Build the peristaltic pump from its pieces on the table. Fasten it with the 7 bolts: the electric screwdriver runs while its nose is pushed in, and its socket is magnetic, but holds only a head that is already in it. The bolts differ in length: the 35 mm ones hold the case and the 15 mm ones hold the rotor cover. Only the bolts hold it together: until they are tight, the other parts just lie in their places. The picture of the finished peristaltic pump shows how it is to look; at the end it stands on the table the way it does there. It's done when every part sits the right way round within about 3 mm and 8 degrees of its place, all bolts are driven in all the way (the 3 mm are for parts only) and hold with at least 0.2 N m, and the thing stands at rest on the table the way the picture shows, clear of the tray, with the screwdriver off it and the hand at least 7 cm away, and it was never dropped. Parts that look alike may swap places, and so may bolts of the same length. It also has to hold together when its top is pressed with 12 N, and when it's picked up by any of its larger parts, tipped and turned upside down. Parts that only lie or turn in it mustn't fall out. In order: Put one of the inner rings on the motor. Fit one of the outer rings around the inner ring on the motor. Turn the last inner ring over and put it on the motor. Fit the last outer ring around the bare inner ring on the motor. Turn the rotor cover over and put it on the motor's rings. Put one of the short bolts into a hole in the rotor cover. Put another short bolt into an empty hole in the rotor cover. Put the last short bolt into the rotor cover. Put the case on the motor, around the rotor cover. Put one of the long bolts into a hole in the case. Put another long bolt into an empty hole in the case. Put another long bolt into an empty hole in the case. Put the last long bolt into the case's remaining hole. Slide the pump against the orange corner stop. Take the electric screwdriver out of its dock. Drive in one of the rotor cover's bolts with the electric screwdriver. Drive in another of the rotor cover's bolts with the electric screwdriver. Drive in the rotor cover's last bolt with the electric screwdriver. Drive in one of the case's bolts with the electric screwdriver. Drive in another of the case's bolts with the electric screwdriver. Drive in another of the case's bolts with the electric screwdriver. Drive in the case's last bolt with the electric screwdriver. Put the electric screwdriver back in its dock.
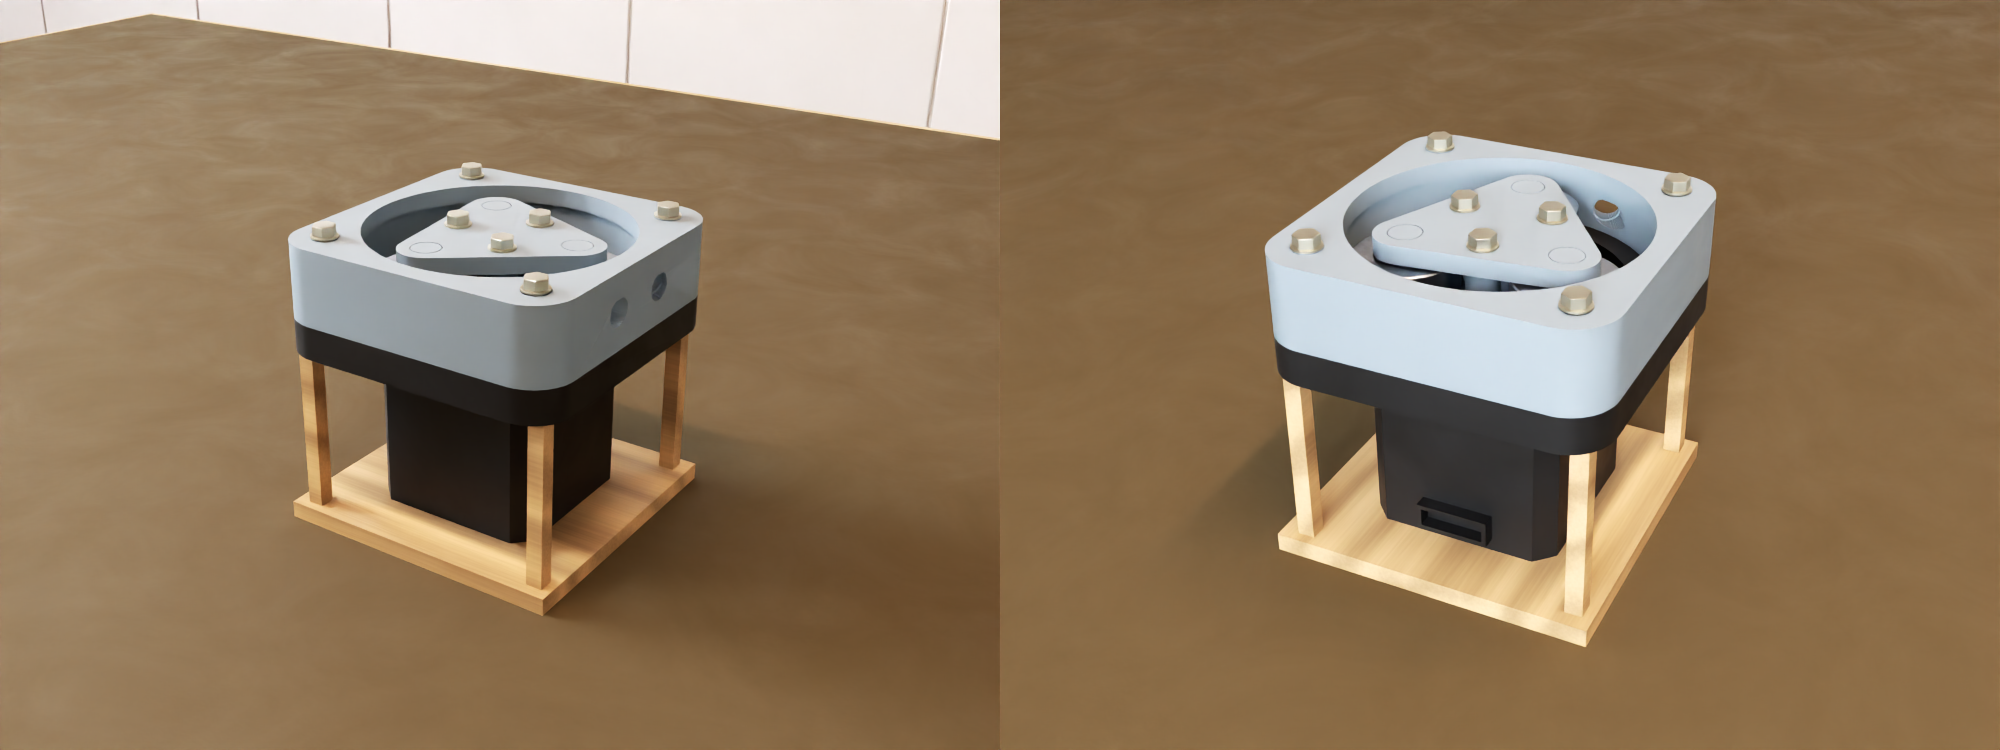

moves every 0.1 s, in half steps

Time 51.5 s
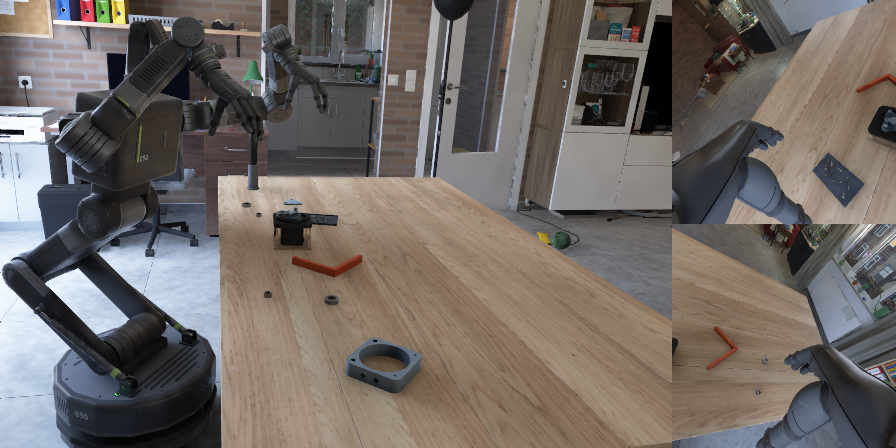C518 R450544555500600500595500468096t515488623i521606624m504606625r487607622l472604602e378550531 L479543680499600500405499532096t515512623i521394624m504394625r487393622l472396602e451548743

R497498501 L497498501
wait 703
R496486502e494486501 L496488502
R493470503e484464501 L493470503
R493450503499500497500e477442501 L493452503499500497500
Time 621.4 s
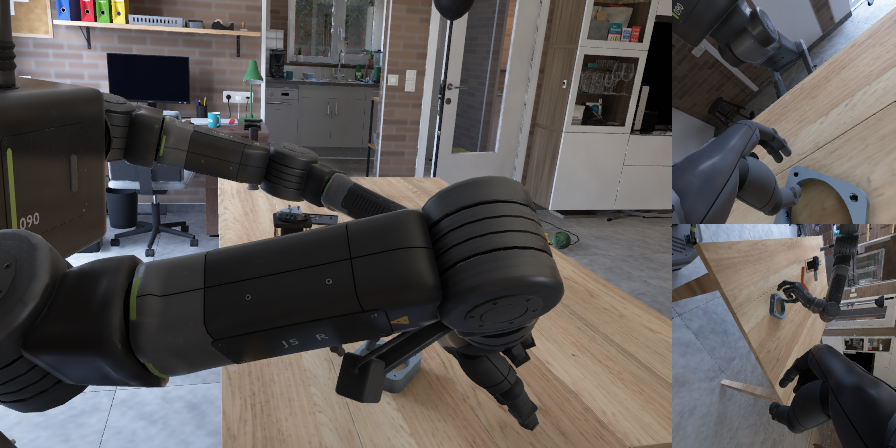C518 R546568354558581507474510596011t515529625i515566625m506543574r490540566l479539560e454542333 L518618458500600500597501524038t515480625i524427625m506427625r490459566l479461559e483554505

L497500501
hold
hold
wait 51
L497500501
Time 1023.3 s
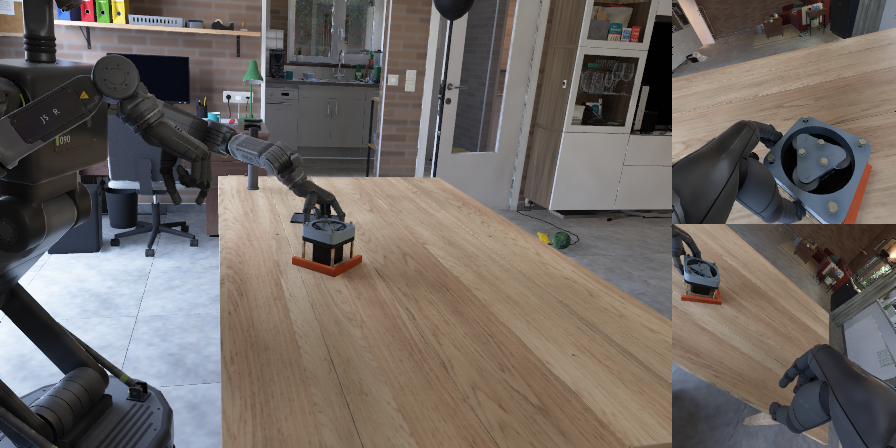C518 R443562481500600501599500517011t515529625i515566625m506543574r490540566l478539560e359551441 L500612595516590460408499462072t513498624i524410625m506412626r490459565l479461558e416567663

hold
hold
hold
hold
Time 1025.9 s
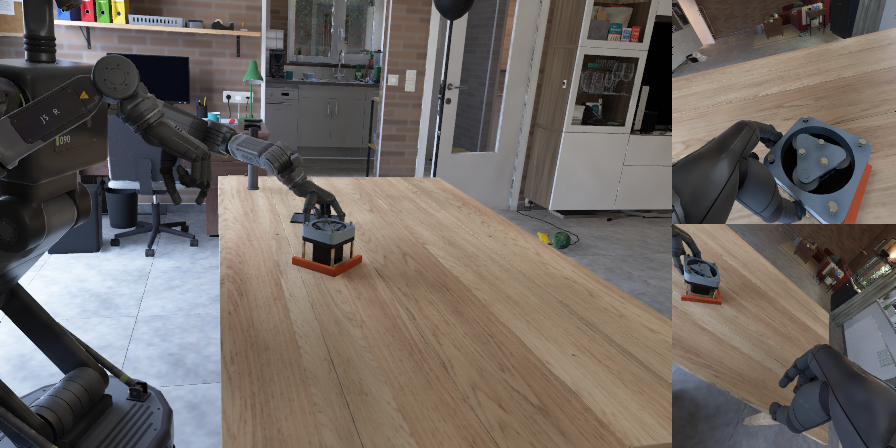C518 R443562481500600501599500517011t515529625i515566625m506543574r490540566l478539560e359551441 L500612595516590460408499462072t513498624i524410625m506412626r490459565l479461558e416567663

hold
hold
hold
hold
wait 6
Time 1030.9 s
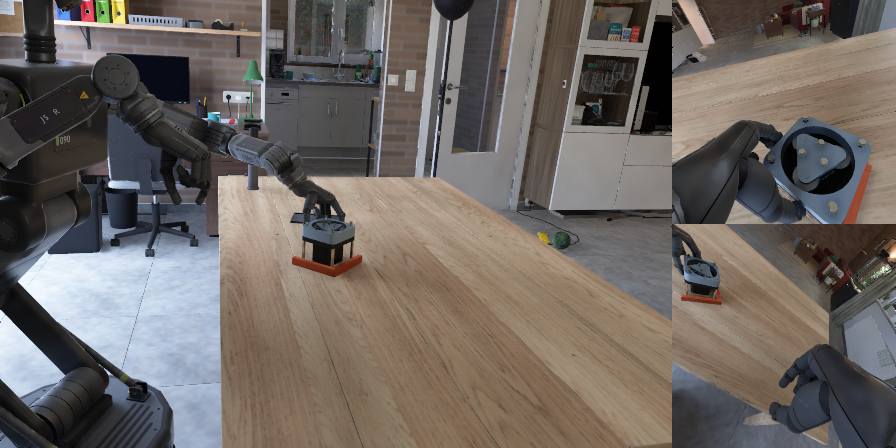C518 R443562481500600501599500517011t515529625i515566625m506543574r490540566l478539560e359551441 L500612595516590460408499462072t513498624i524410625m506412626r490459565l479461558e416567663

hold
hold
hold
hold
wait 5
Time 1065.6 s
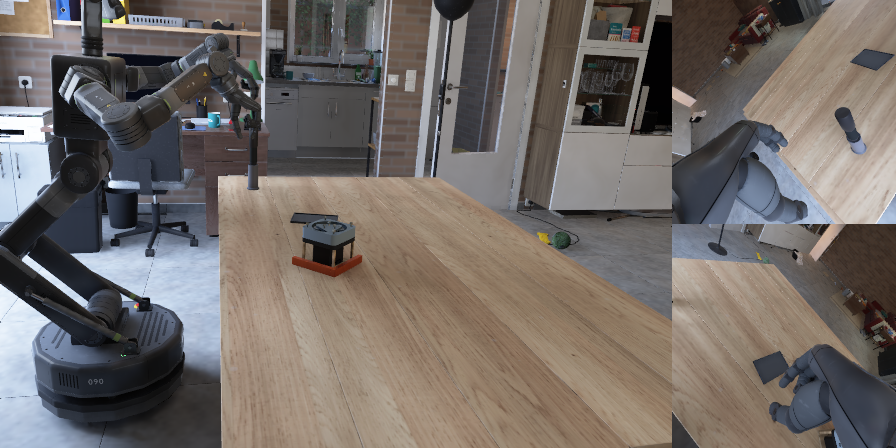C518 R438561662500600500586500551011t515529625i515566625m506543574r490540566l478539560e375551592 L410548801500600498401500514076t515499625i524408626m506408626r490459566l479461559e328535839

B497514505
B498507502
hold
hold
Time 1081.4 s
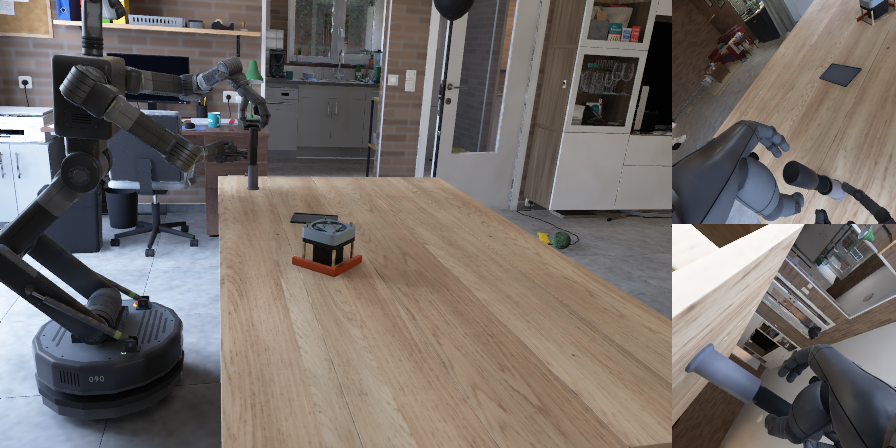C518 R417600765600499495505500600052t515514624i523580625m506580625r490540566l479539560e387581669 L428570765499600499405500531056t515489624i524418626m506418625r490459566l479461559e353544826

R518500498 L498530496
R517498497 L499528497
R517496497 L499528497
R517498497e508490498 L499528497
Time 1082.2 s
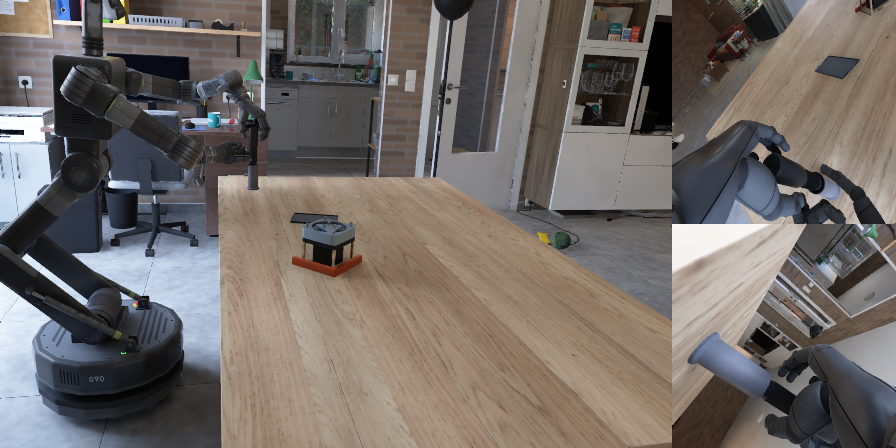C518 R424601765600499495505500600052t515514624i523580625m506580625r490540566l479539560e389579668 L428581764499600499405500531056t515489624i524418626m506418625r490459566l479461559e351550826

R507498497
hold
hold
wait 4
Rt500506500i500495500m500495500 Lt500494500i500505500m500505500
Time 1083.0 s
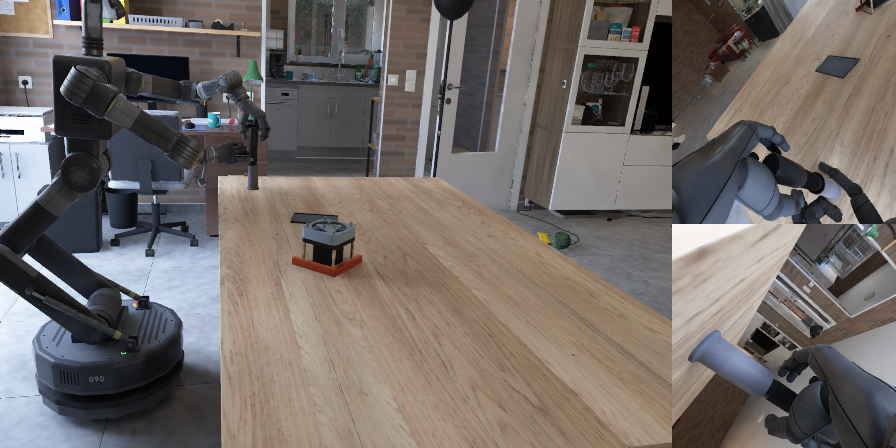C518 R426601765600499495505500600052t515514624i523580625m506580625r490540566l479539560e389578668 L428581764500600499405500531056t515489624i524418626m506418625r490459566l479461559e351550826

hold
Ri500495500m500495500 Li500505500m500505500
Rt500504500i500495500m500495500 Lt500496500i500505500m500505500
Rt500503500i500495500m500495500 Lt500496500i500505500m500505500
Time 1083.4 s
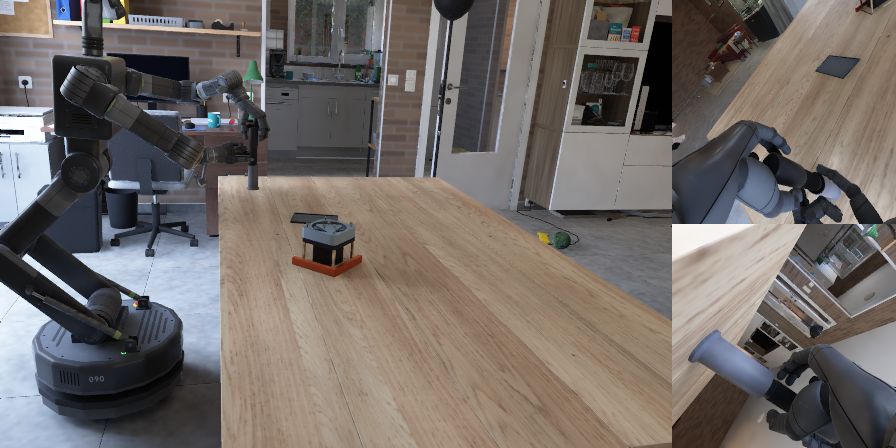C518 R426601765600499495505500600039t515520624i523574625m506574625r490540566l479539560e389579668 L428581764500600499405500531044t515483624i524424626m506424626r490459566l479461559e351550826

Rt500503500i500495500m500495500 Li500506500m500505500
Rt500504500i500495500m500495500 Lt500496500i500506500m500505500
Ri500495500m500495500 Lt500496500i500506500m500505500
Rt500504500i500495500m500495500 Lt500496500i500506500m500505500
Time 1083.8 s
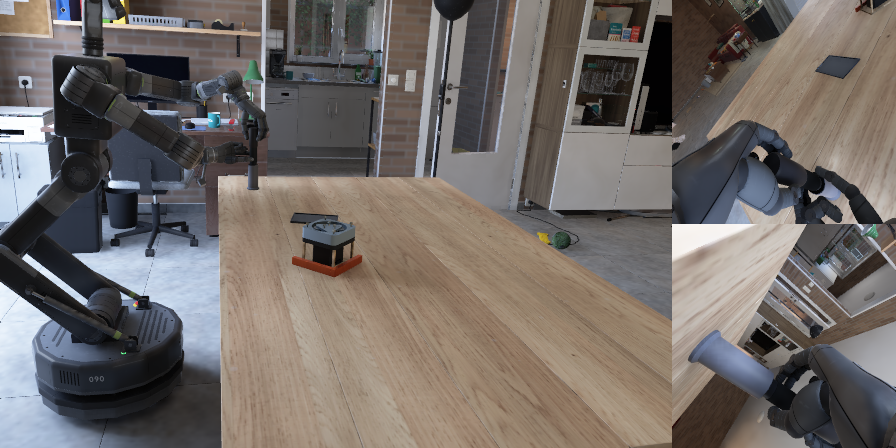C518 R426601765600499495505500600029t515524624i524568626m506568625r490540566l479539560e389579668 L428581764500600499405500531032t515478624i524431626m506431626r490459566l479461559e351550826

Rt500504500i500501500m500501500 Lt500496500i500506500m500505500
Rt500504500i500501500m500501500 Lt500499500i500502500m500501500
Rt500507499i500494499m500495499 Lt501482496i499508498m500507497r500500499l500500499
Rt502522493i498484496m499486495r500500498l500500498 Lt503466488i497515494m500515493r500500497l500500497
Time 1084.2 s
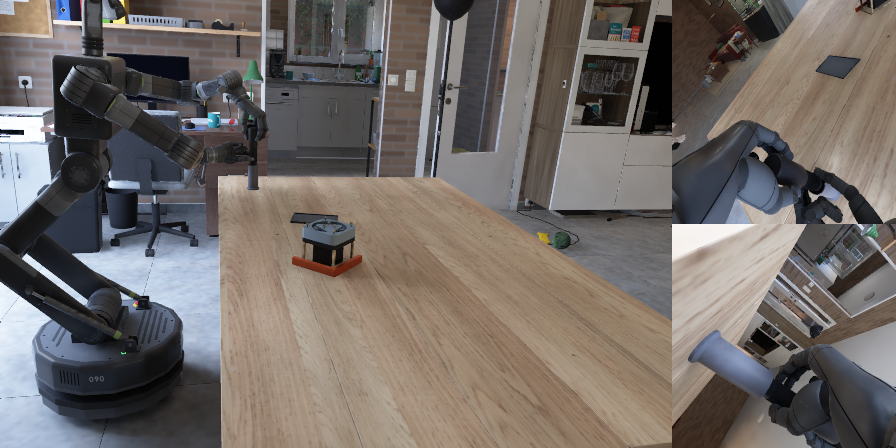C518 R426601765600499495505500600026t515527624i524568626m506568626r490540566l479539560e389579668 L428581764500600499405500531029t515477625i524434626m506433626r490459565l479461559e351550826

Rt504536484i497477492m499479491r500500497l501500497 Lt505456480i497521491m499520490
Rt505540480i497476490m499478489 Lt505458481i497521491m499520490r500500497l501500497
Rt505541480i497475490m499477489r500500497l501501497 Lt505458481i497523492m499522490r500500497l501499498
Rr500500497 Ll501499498
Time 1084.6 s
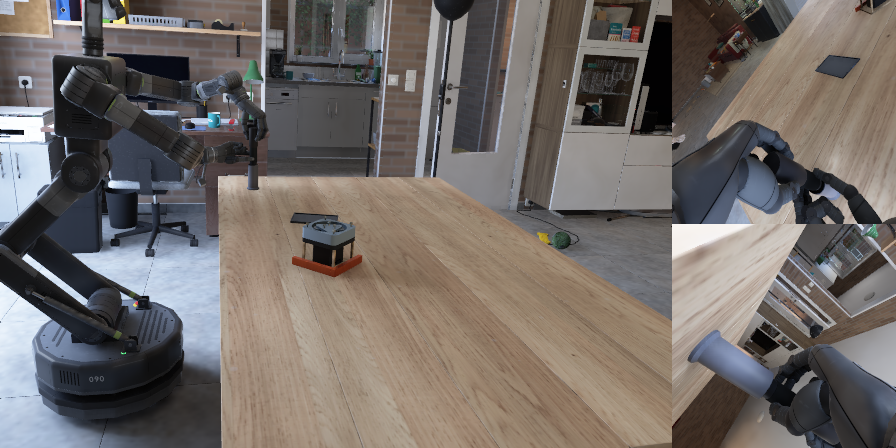C518 R426601765600499495505500600023t516528624i525566625m505566625r490540563l479539556e389578668 L428581764500600499405500531026t516475624i525435625m506433625r490459562l479460556e351550826

Rl500500498 Lr500499497l500500498
Rr500501497l500500498 Lt503458480i495522491l500500498
Rl500500498 Lr500499497l500500498
Rr500501497l500501498 Lr500499497l500499498
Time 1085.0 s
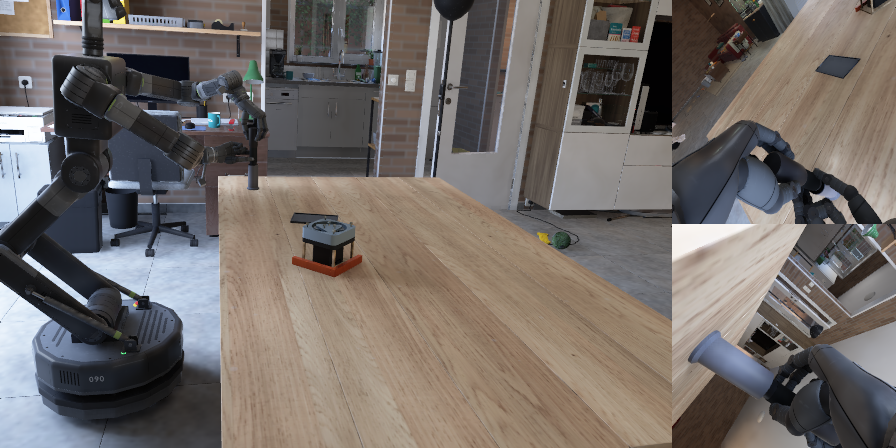C518 R426601765600499495505500600022t515528624i525565625m503565625r490541559l479540553e389579668 L428581764500600499405500531025t517475624i525435626m507434625r490458558l479460553e351550826

Rr500501497l500501498
Lr500499498l500499499
Rr500501498l500501499
Rr500501499 Ll500499499
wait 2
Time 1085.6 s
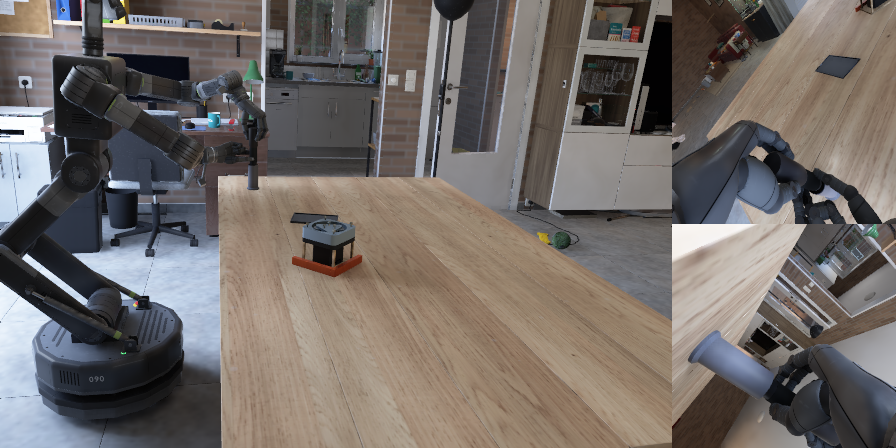C518 R426601765600500495505500600022t515528624i525565625m503565625r490543556l478542551e389579668 L428581764500600499405500531025t517475624i525435626m507434625r490457556l478458551e351550826

hold
hold
Li495523491
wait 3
Rt504541480
hold
hold
Ri495475490
hold
hold
Ri500475491
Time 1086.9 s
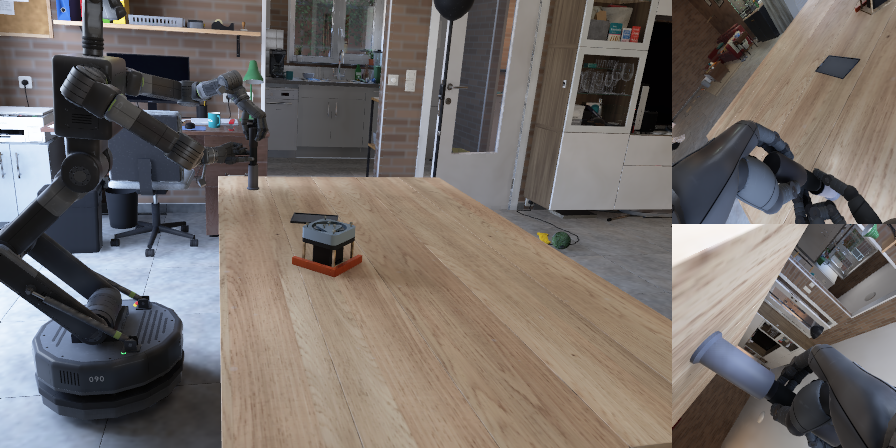C518 R426601765600500495505500600022t513528624i519566625m502565625r490543556l478542551e389579668 L428581764500600499405500531026t516475624i524435626m507434625r490457556l478458551e351550826

hold
hold
Ri498475490
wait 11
R499492497 L498496499t503458481
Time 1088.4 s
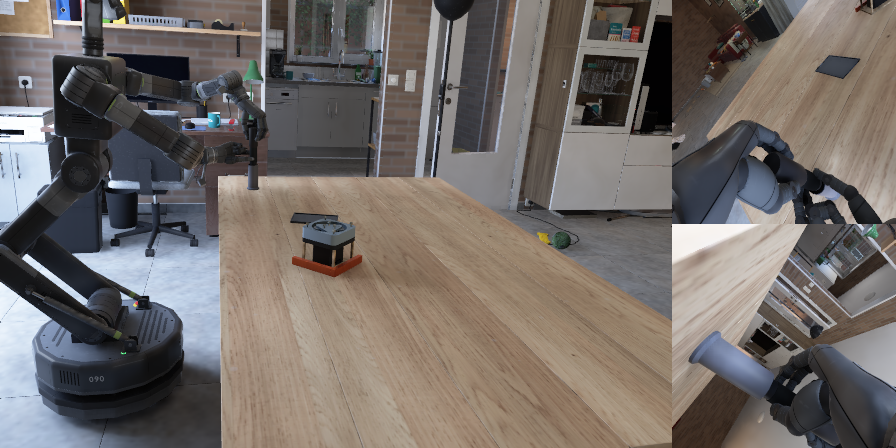C518 R426601765600500495505500600022t514528624i523565626m503565625r490543556l478542551e389579668 L428581764500600499405500531026t516475624i524435626m507434625r490457556l478458551e351550826

R499490497i497474489 L498492499
R499484497t504541480 L498486499
R498478496 L497480498
R498468496t504542479 L497470498
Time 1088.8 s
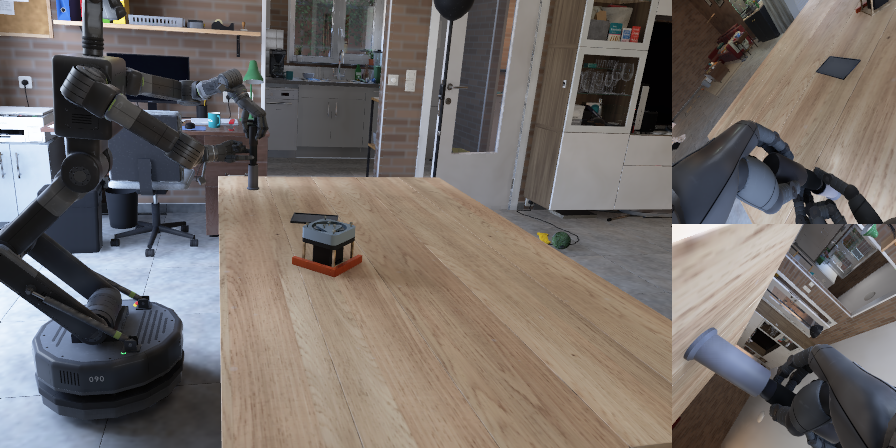C518 R426599765600500495505500600022t514527624i526564625m503565625r490543556l478542551e389578668 L428579764500600499405500531026t516475624i524435626m507434625r490457556l478458551e352549826

R498460499 L498462496e504478501
R498452499 L498456496
R497450501m502479490 L498452496
R497448501t505543479e513474502 L496450495
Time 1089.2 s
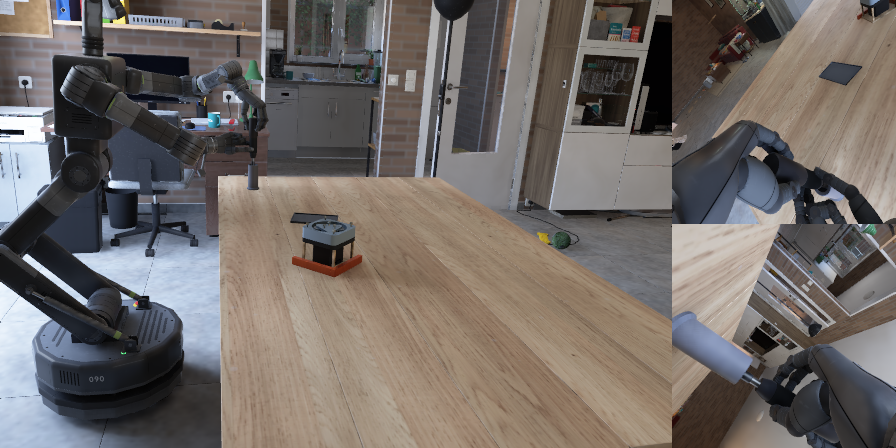C518 R425590765600500495505500600022t514526624i526563625m504564625r490543556l478542551e391575667 L428571764500600499405500530026t516475624i524435626m507434625r490457556l478458551e353545826

R498446499i494475489m501480491 L498446496
R499446497m499482492 L497446498
R498448496i491475489m498483493 L497444498
R501448496i488475488m498485493 L498442496
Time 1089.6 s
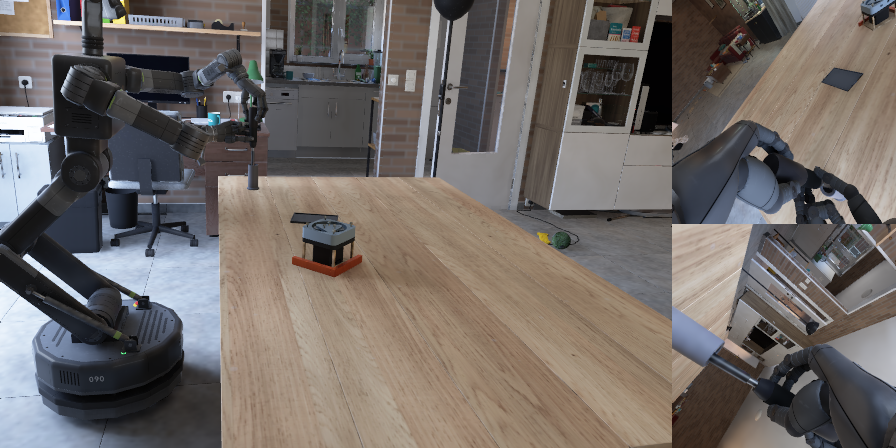C518 R425580765600499495505499600022t517525625i530562625m508563625r490543556l478542551e394570667 L428561765500600499405500530026t516475624i524435626m507434625r490457556l478458551e354540825

R501450496m498484493e514472500 L501442496
R499452497t505544479i493475489m499483492 L501450496
R499460497i496476490 L501460498502500501500
R498468499i497477490 L500470500t503458481
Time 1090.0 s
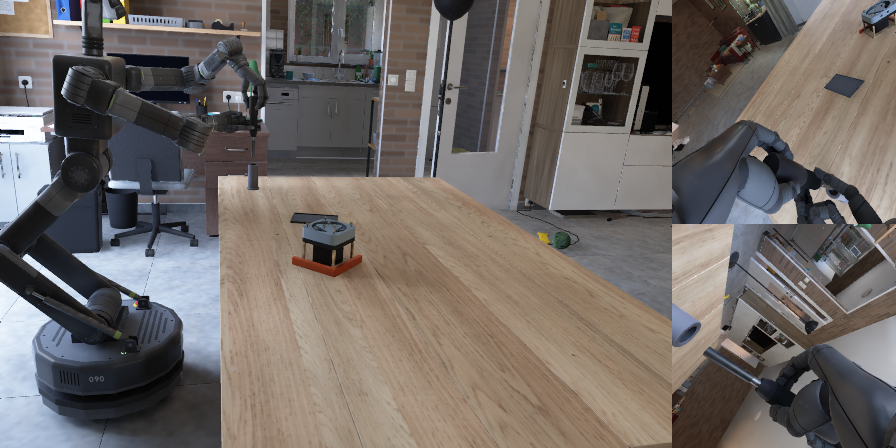C518 R426572765600499495505500600023t514526624i522564625m508564625r490543556l478542551e396565667 L428552764500600499405500531026t516475624i524435626m507434625r490457556l478458551e357535824

R498478499 L498478499
R498488499
R499494497502500501500i500478491
Rm498482492
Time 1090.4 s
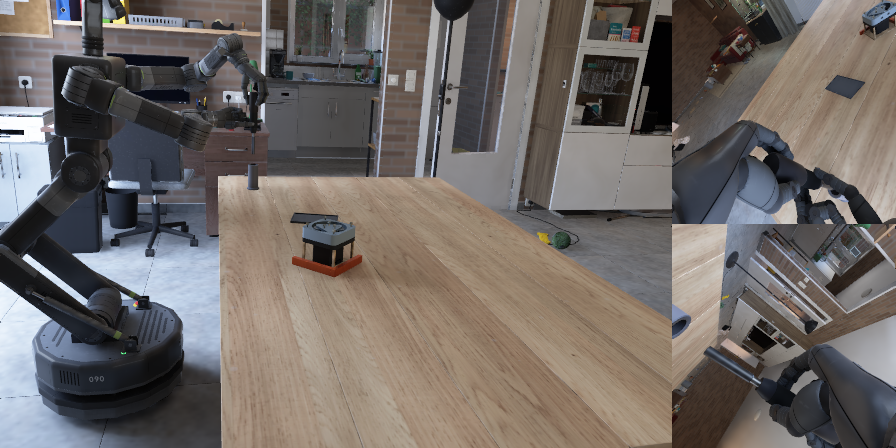C518 R426568765600500495505500600023t514527624i520564625m508564625r490543556l478542551e396564667 L428549764500600500405500531026t516475624i524435626m507433625r490457556l478458551e357534823

hold
Rt506543479
hold
hold
Lt503458481 B500496500
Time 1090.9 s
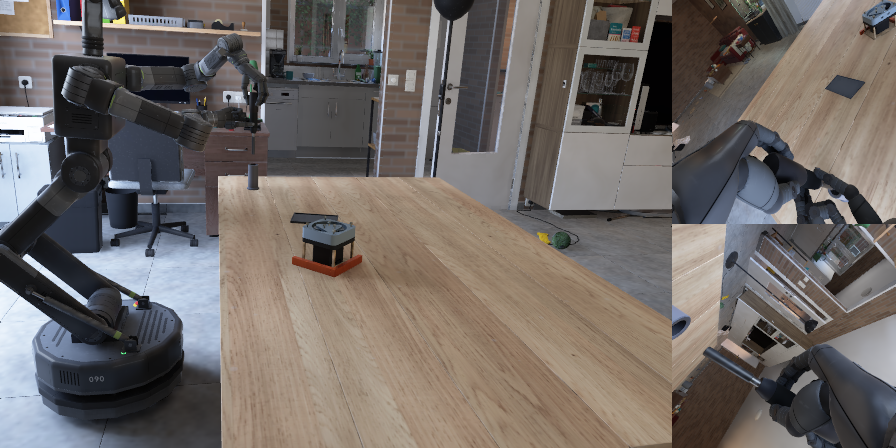C518 R426568765600500495505500600023t515527624i521564625m508564625r490543556l478542551e396564667 L428549764500600500405500531026t516475624i524435626m507433625r490457556l478458551e357534823

B501489500
Rm498481491 B502483500
L501496491 B503476500
B503470500
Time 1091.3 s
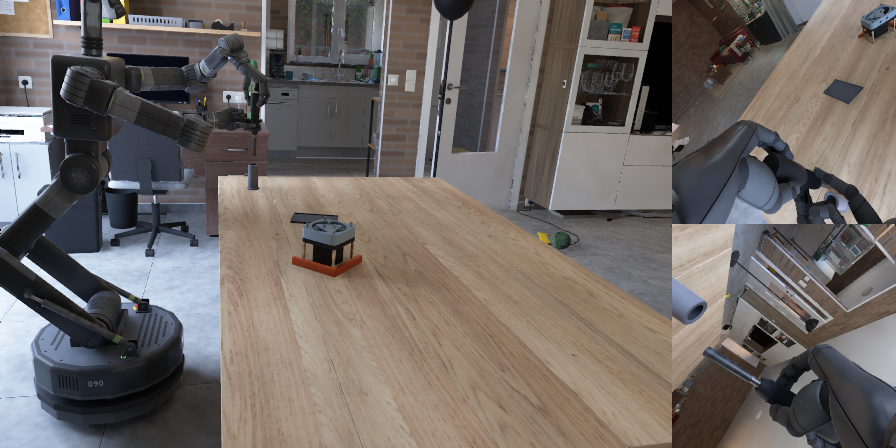C518 R428568757600500495505500600023t515527624i521564625m508564625r490543556l478542551e398564660 L431549756500600500405500531026t516475624i524435626m507433625r490457556l478458551e360534816

B503464501
B504459501
B505453500
B505449500
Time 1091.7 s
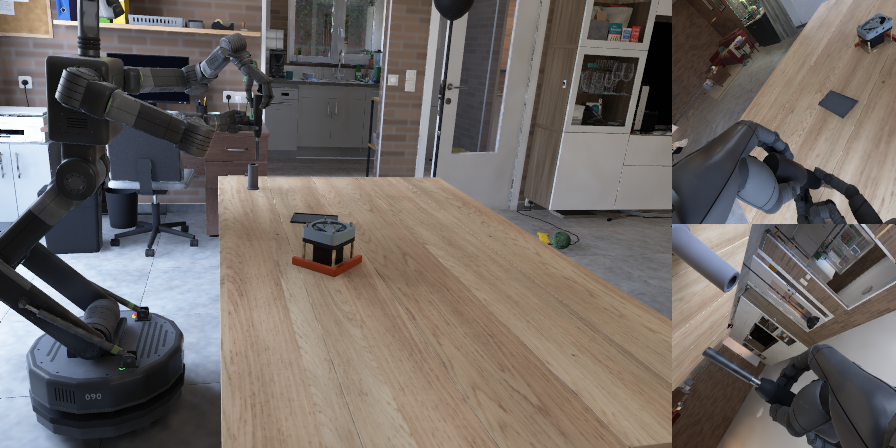C518 R433568741600500495505500600023t514527624i521564625m508564625r490543556l478542551e404564643 L435549741500600500405500530026t516475624i524435626m507433625r490457556l478458551e364534799

B506445500
R498496496 B506441501
B506437501
B507433501
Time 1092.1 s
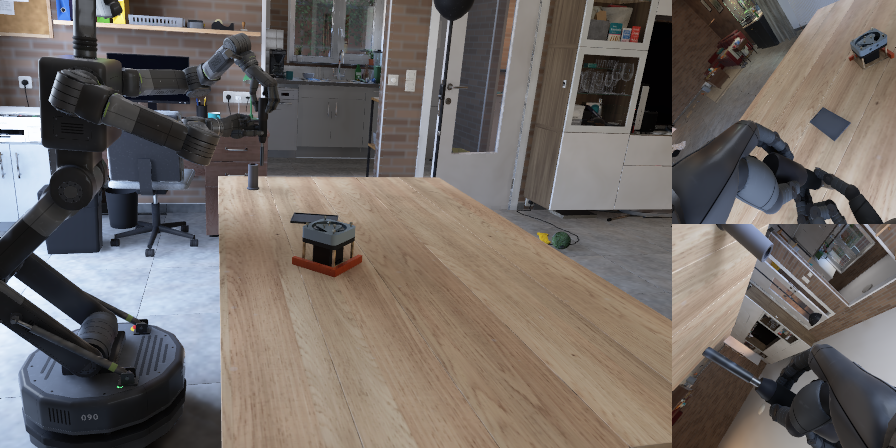C518 R442568713600500495505500600023t515527624i521564625m508565625r490543556l478542551e412564619 L444549713500600500405500530026t516475624i524435626m507433625r490457556l478458551e372534774

Ri500478491 B507432500
B507430500
B507429501
Ri496478491 B508428501
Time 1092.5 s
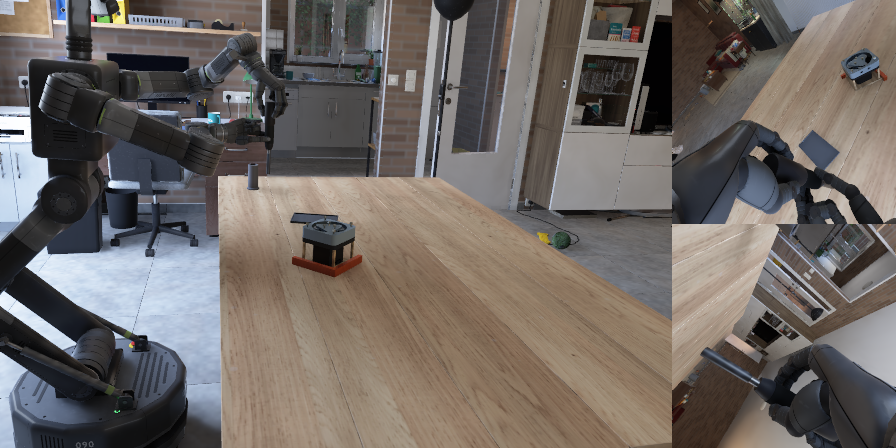C518 R451568684600500495505499600023t515527624i524564625m508564625r490543556l478542551e421564590 L453549684500600500405500530026t516475624i524435626m507433625r490457556l478458551e381534746

B508427500
B507428500
B507431501
Rt506543479i499478491 B507431501
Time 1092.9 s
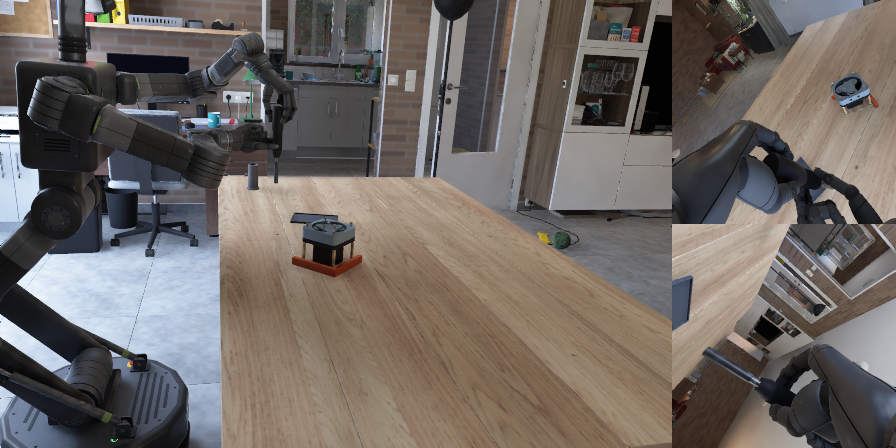C518 R460568654600500496504499600023t515527624i521564625m508564625r490543556l478542551e431564560 L463549653500600500405500530026t516475624i524435626m507433625r490457556l478458551e390534716

B507434501
Rm497480490 B506438500
B506440500
B505445500
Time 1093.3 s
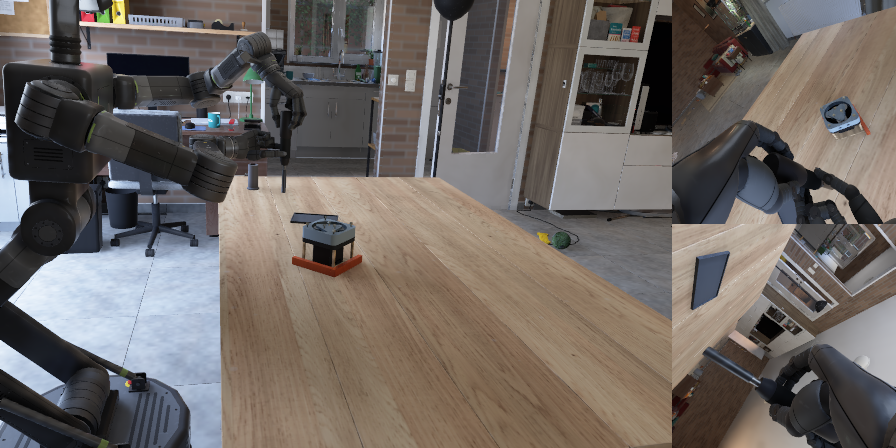C518 R469568628600500496504499600023t515527624i522564625m506565625r490543556l478542551e439564533 L471549627500600500405500530026t516475624i524435626m507433625r490457556l478458551e399534689

B505450501
B505455501
B504459500
B503465500
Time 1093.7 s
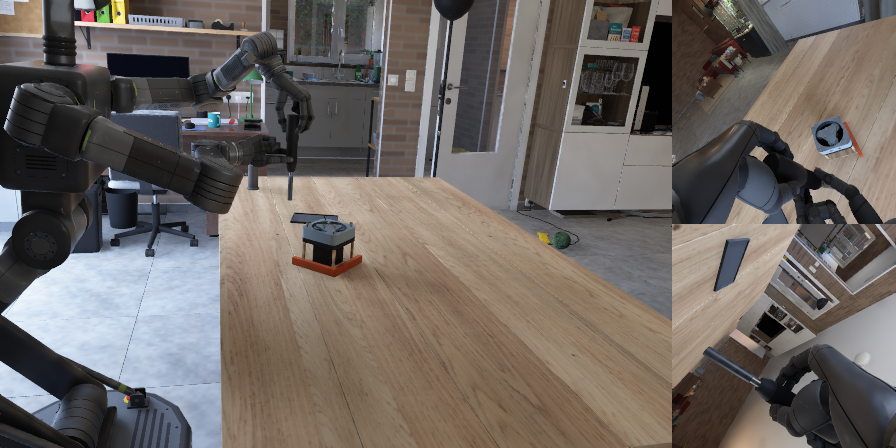C518 R475568609600500496504500600023t515527624i522564625m506565625r490543556l478542551e445564514 L477549609499600500404500530026t516475624i524435626m507433625r490457556l478458551e405534669

B503471500
B503477500
B502484500
B501490501
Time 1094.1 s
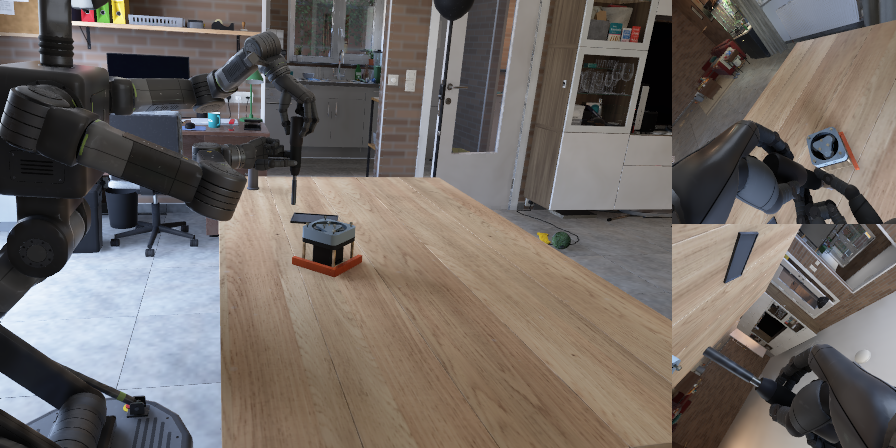C518 R478568601600500496504499600023t515527624i522564625m506565625r490543556l478542551e449564504 L480549600499600500404500530026t516475624i524435626m507433625r490457556l478458551e408534659

hold
hold
R497496501
hold
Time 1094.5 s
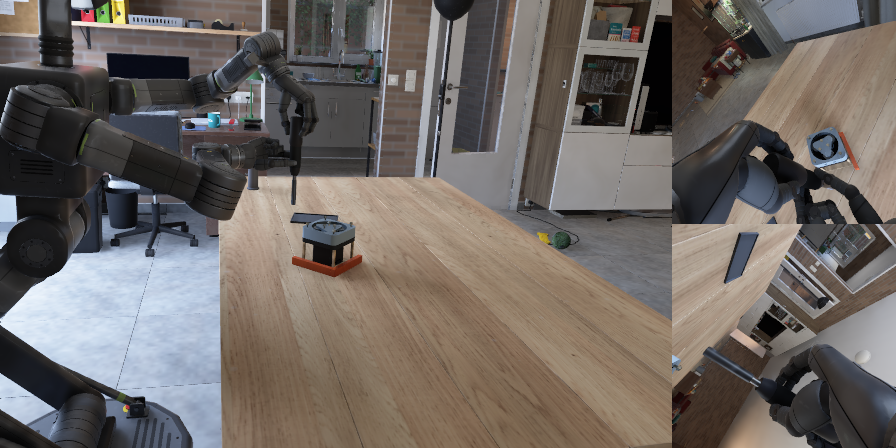C518 R477568601600500496504500600023t515527624i522564625m506565625r490543556l478542551e449564503 L480549601500600500404500529026t516475624i524435626m507433625r490457556l478458551e408534658

hold
hold
hold
hold
hold
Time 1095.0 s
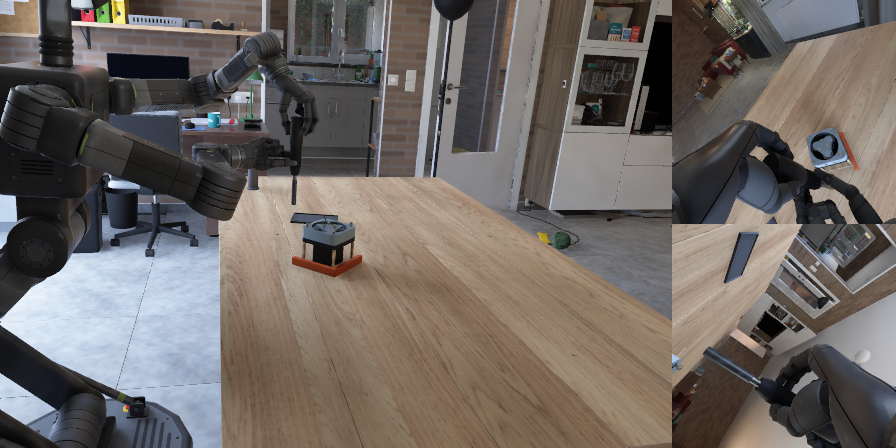C518 R477568601600500496504500600023t515527624i522564625m506565625r490543556l478542551e449564503 L480549600500600500404500529026t516475624i524435626m507433625r490457556l478458551e408534658

hold
hold
hold
hold
hold
Rt506543479
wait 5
R502498494 L501498496
R508498491m500479490 L507498493
R519498486 L519500486
R531500480 L529500479
